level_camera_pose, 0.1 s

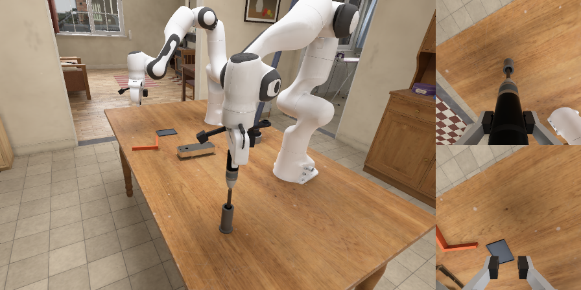R -432 460 1388, -1 100 -1, -9 0 100, 24. L 68 354 619, 0 100 -1, -9 1 100, 37. Camera 630, 3 45 89, 100 -6 0
R392615597499600499491500600024 L517588405500600499491501600037

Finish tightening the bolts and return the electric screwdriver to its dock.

L517595405500600499491501600027
